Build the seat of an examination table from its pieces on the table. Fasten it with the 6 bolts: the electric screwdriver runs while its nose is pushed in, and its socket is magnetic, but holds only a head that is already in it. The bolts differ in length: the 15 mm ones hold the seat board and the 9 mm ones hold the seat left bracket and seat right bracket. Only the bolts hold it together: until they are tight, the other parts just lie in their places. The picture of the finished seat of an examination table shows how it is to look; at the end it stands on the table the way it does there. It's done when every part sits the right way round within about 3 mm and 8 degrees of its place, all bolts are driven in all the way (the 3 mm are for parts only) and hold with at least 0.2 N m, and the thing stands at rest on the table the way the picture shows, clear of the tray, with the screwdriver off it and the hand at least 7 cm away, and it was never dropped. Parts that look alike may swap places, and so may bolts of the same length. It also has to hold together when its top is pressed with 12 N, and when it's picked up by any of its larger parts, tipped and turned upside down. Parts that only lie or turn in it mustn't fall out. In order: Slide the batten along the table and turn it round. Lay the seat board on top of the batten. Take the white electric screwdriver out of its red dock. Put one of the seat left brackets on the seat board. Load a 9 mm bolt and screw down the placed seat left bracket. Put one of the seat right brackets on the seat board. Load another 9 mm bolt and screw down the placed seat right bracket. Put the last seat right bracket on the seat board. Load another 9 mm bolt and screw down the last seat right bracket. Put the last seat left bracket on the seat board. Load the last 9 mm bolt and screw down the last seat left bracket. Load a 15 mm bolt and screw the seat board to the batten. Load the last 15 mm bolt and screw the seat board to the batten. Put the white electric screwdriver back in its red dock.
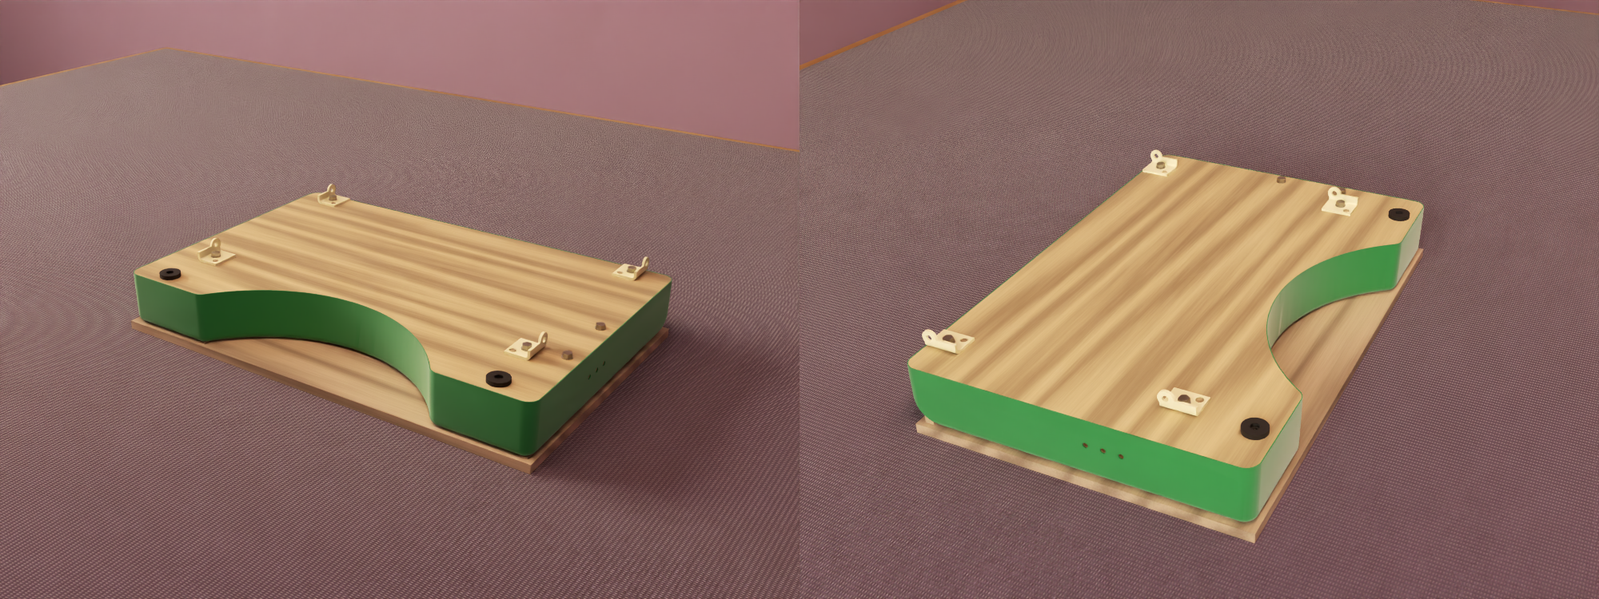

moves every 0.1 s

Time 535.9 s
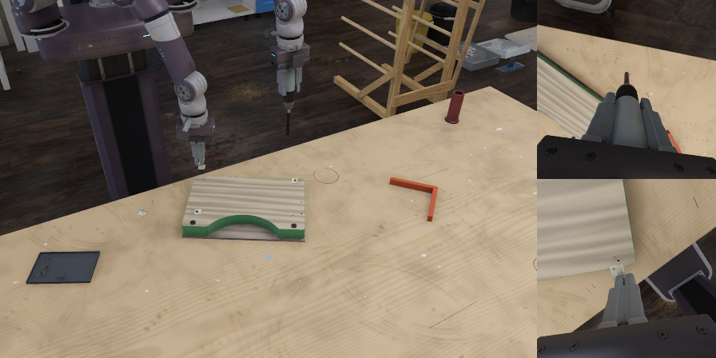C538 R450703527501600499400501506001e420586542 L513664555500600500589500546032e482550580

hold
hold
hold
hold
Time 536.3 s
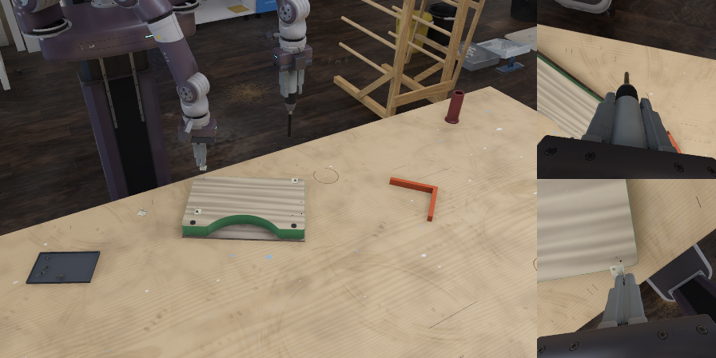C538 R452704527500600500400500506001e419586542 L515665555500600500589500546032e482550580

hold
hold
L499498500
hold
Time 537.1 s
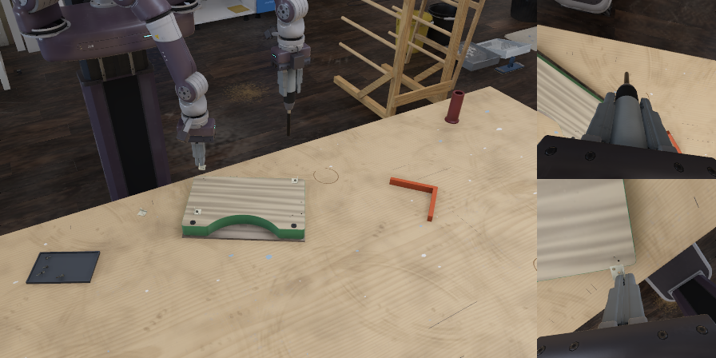C538 R451704527500600500400500506001e419586542 L514664555500600500589500546032e481550580

hold
hold
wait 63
R499501500
R500508499500500499500
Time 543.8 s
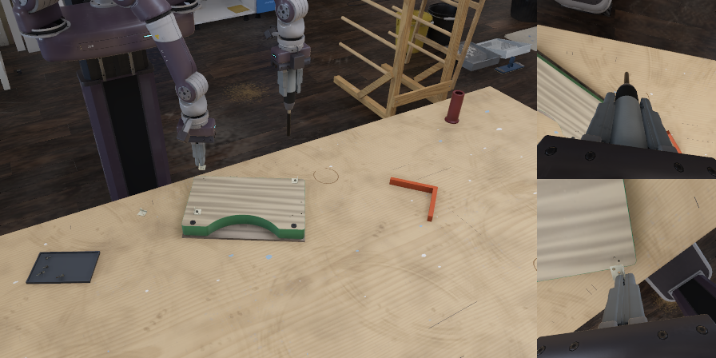C538 R451704527500600500400500506001e419586542 L514664555500600500589500546032e481550580

R500515498
R500517498500500498500
R500514499
R500510500
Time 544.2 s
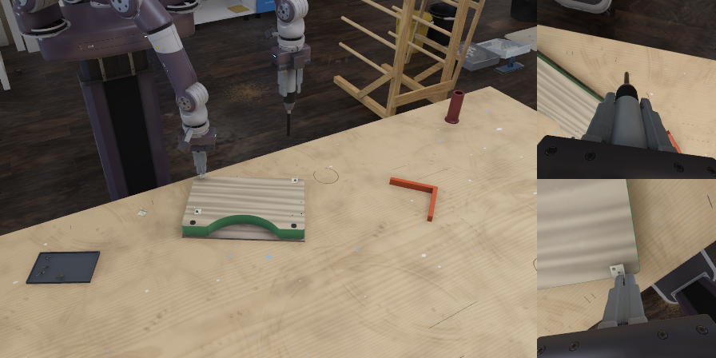C538 R452711526502600500400502506001e420593541 L514664555500600500589500546032e481550580

R499506500
R498503500
R499501500
R500500501
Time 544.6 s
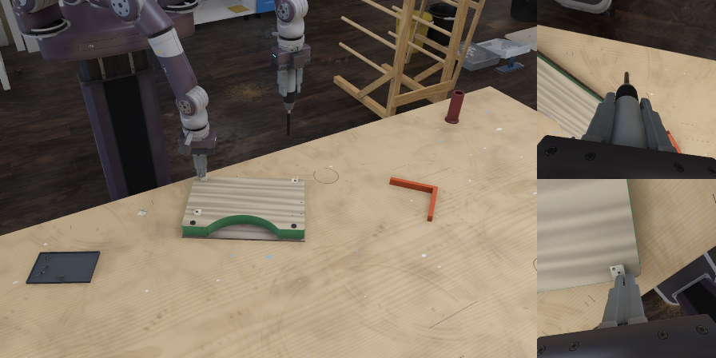C538 R452713526502600500400502506001e420595541 L514664555500600500589500546032e481550580

R500500502
R499500501
R498500501
R498501500
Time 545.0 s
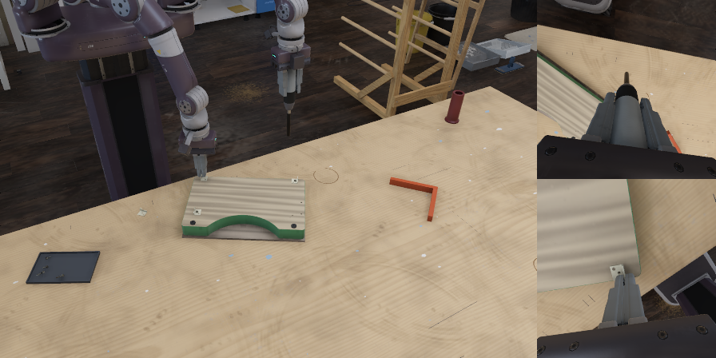C538 R452713527502600499400502506001e420595541 L514664555500600500589500546032e481550580

hold
R499499500
R500499500
hold
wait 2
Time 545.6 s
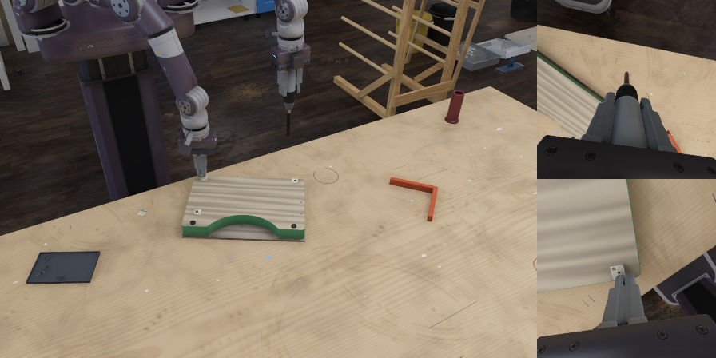C538 R452713526502600500400502506001e420595541 L514664555500600500589500546032e481550580

hold
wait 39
R499500500500500500514
R499500500500500500511
hold
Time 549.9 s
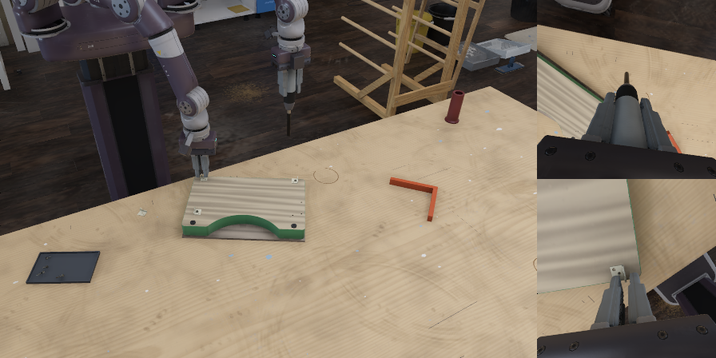C538 R452713526501600500400501506012e420595541 L514664555500600500589500546032e481550580

hold
hold
hold
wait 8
R499496500 L498496500
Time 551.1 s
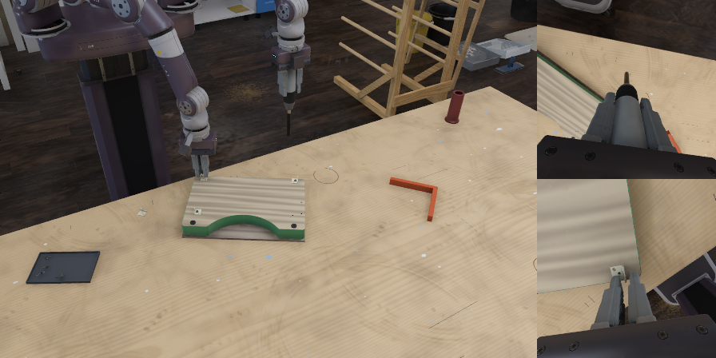C538 R452713526502600500400502506012e420595541 L514664555500600500589500546032e481550580

R499485500500503500500 L496488499
R495475496500508500540 L490481495
R482479483501521500540 L477485484
R469489470501534500540 L465494473
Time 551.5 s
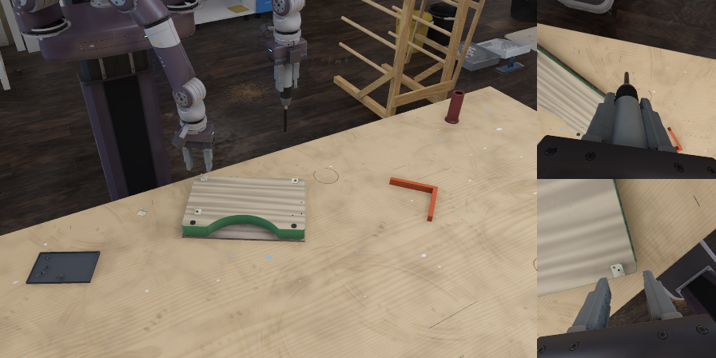C538 R449706523502600500402502521052e418587539 L510659552500600500589500546032e477546580

R463496462501540500540 L460499468
R463498461501540501525 L461499467
R462496462500540501500 L461498469
R461493463500541501500 L462498470
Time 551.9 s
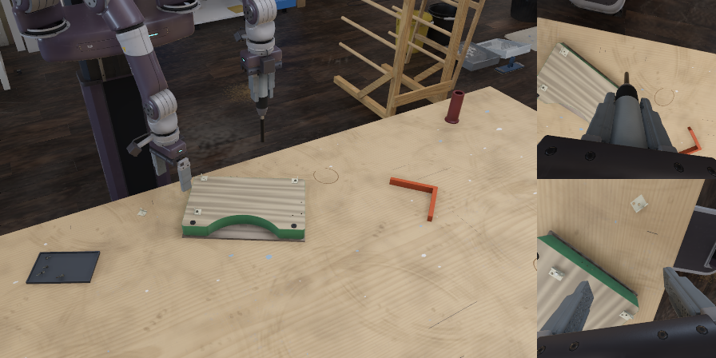C538 R433704507502600500431501573094e408584526 L493659538501600501589499546032e467546572

R461494466500540501500 L466498473
R460495466500541501500 L470500475
R460495463500541501500 L481505484
R460494461500540501500 L491509493
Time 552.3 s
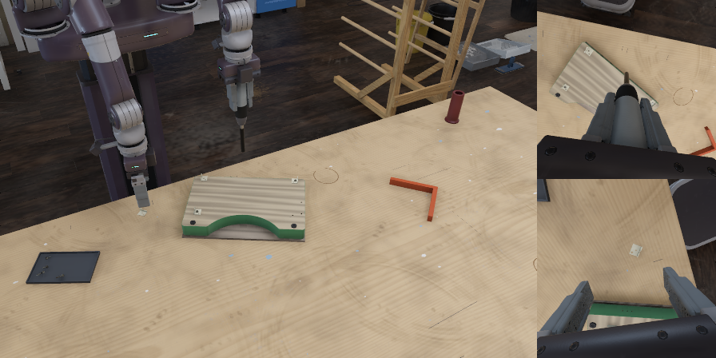C538 R416702492501600500486500599094e396582515 L481661528501600501589499546032e461547565

R461494462500540501500 L496509498
R462494463500540501500 L499505499
R462495464500540501500
R461495464500540501500 L499499501
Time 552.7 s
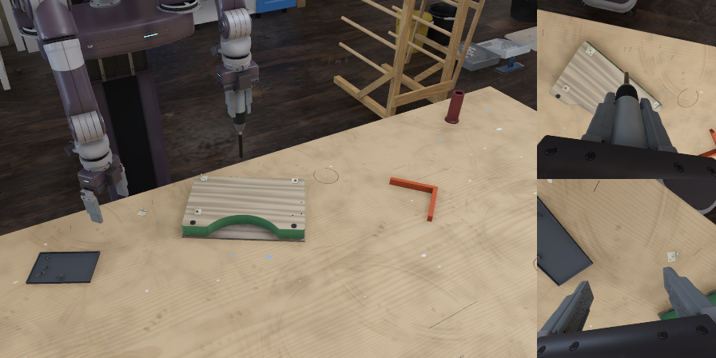C538 R400700475501600501544499590094e383582506 L480664527500600500589500546032e461550564

R461494463499540501500
R463493464499540501500
R466494465500538501500
R470495469500533501500
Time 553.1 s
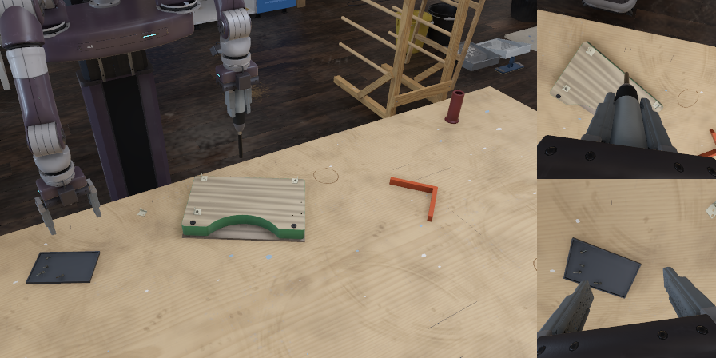C538 R384698460500600501587499549094e371585501 L480664527500600500589500546032e461550564

R478496477499525501500
R485497486499516501500
R491498493499509500500
R495498496499505500500
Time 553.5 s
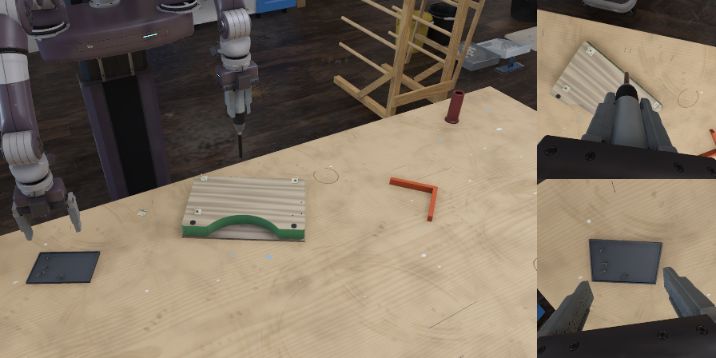C538 R377697452500600500597500524094e366588498 L480664527500600500589500546032e461550564

R498498499
R499499501500501500500
hold
R500499501
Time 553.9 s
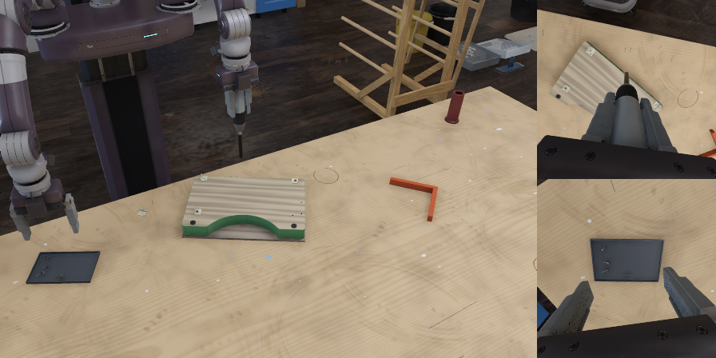C538 R376697452500600500598500521094e365588498 L480664527500600500589500546032e461550564

hold
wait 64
R500499501500500500460
R498501501500506500460
R494503500500515500460
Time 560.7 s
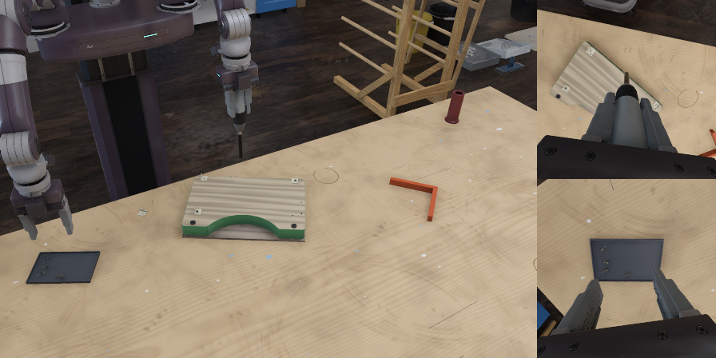C538 R376697452500600500598500518054e365589498 L480664527500600500589500546032e461550564

R491507499500525500460
R490510498499533500469
R488512498499538500500
R487512498500539500500
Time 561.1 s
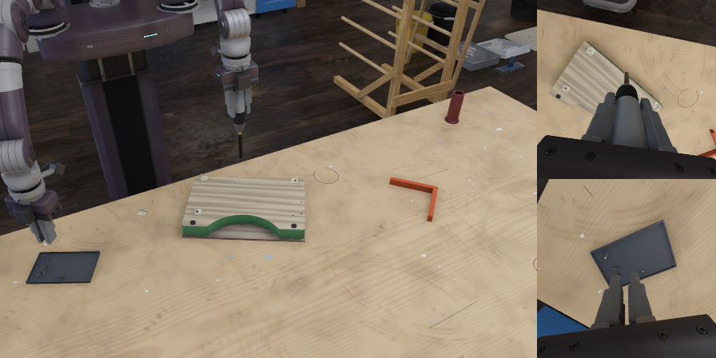C538 R372702451500600500596500472012e363593497 L480664527500600500589500546032e461550564

R487511498500540500500
R487512498499541500500
R489512498499540500500
R490512497500540500500
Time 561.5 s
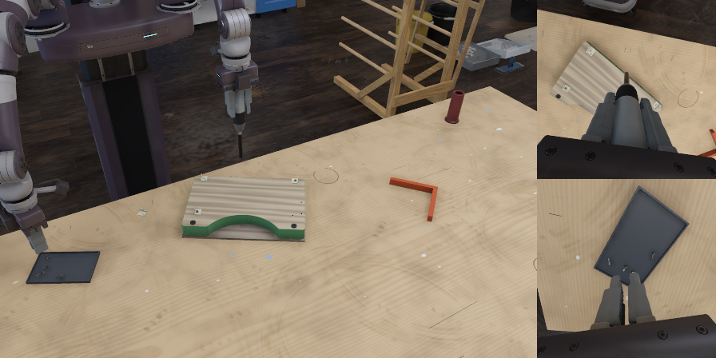C538 R366707449500600500563500422012e359599497 L480664527500600500589500546032e461550564

R491514498500532500500
R493518500499521500500
R496517502499511500500
R498514502
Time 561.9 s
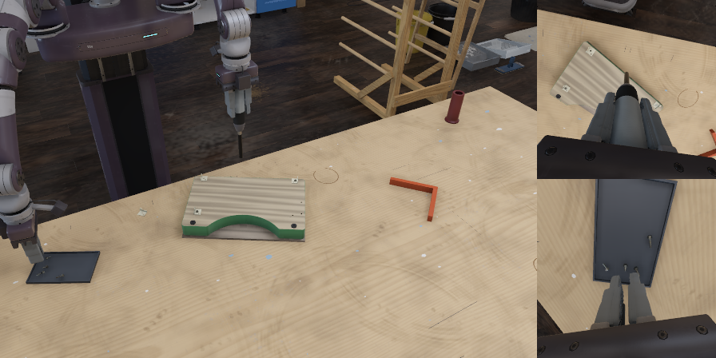C538 R363715449500600500532500405012e358607497 L480664527500600500589500546032e461550564

R499509501
R499505501
hold
hold
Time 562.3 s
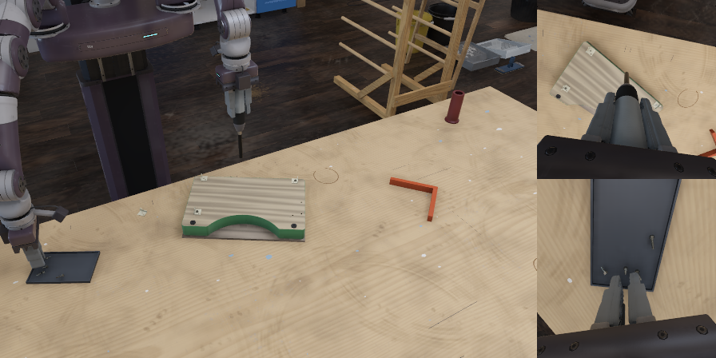C538 R363718448500600500532500405012e357610497 L480664527500600500589500546032e461550564

hold
hold
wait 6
R503501502500501500503
R510505504
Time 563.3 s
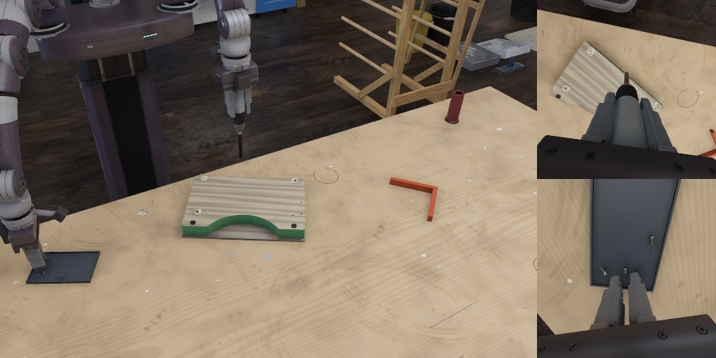C538 R363718449500600500531500405015e358611497 L480664527500600500589500546032e461550564

R514508505500502500495
R512508505
R507507505500501500500
R503506503
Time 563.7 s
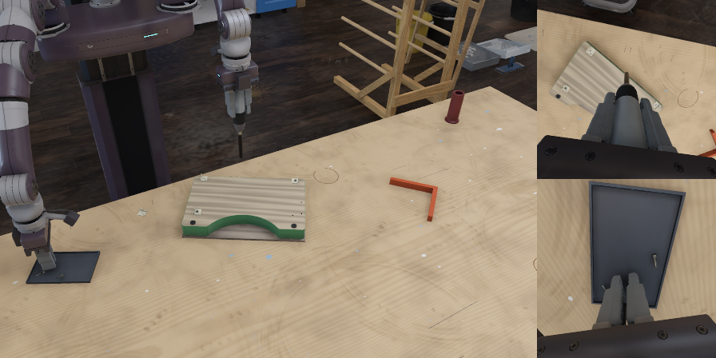C538 R368722450500600500529500404009e361615498 L480664527500600500589500546032e461550564

R500505502
hold
hold
R500499501
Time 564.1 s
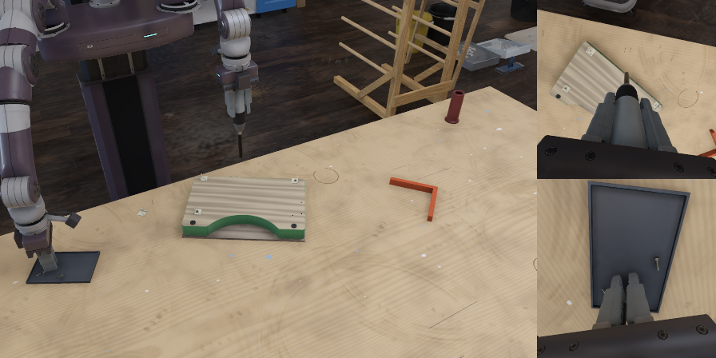C538 R368723450500600500529500404009e361616499 L480664527500600500589500546032e461550564

R500499501500500500497
hold
hold
hold
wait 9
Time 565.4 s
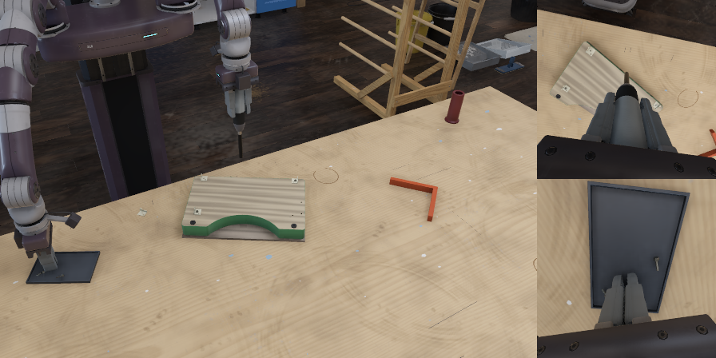C538 R368723450500600500529500404006e361616499 L480664527500600500589500546032e461550564

R504499503
R509499506
R510499507
R507499506
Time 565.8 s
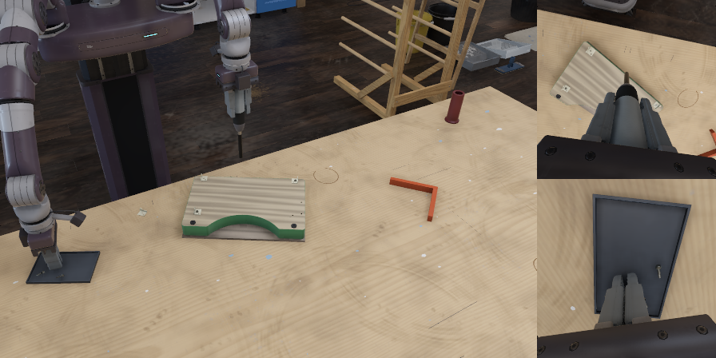C538 R371723452500600500529500404006e362615499 L480664527500600500589500546032e461550564

R504499504
R502499503500500500505
hold
R500498500
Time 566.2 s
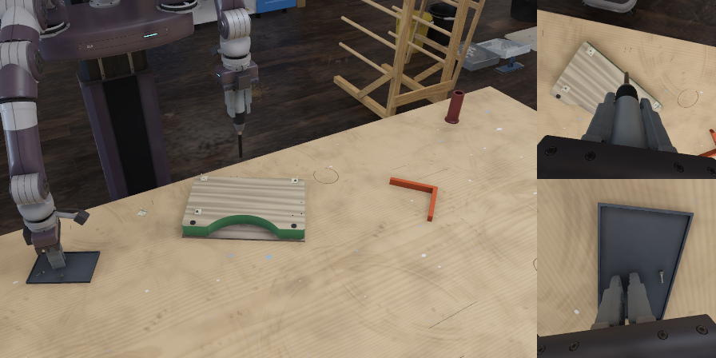C538 R372723452500600500529500404011e363615499 L480664527500600500589500546032e461550564

R495493500499503501500
R490488499499507502500
R487488499499509503500
R486492499500510503500
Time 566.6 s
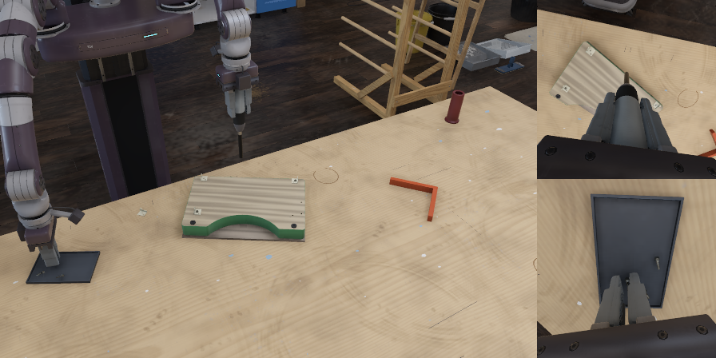C538 R369720452497600499521500402011e362610498 L480664527500600500589500546032e461550564

R489496499500508503500
R493498498499505502500
R496499500499503501500
hold
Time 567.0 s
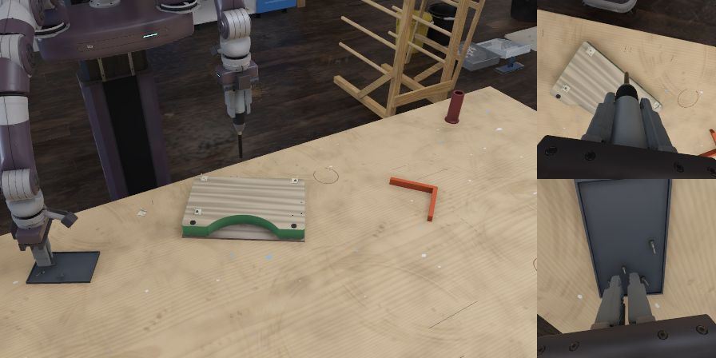C538 R365719451495600499512500401011e361610498 L480664527500600500589500546032e461550564

R500498501
hold
hold
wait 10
R500499501500500500503
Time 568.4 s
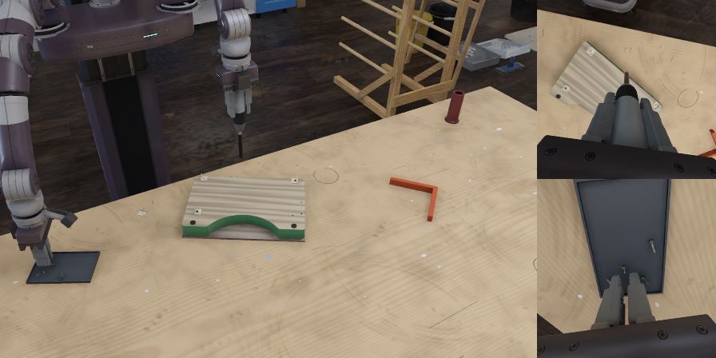C538 R366719451494600499512500401011e361610498 L480664527500600500589500546032e461550564

R500503502
R500508502500500500495
R500510502
R500508501
